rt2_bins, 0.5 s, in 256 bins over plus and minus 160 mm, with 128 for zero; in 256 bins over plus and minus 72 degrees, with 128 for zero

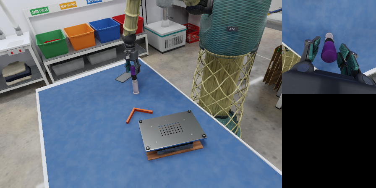R 395 -572 194, 2 0 -100, -13 -99 -1, 60. Base. Camera 1362 -61 831, -71 -35 -61, -37 92 -9

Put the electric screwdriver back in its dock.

0 128 128 196 128 128 128 119 128 128 128
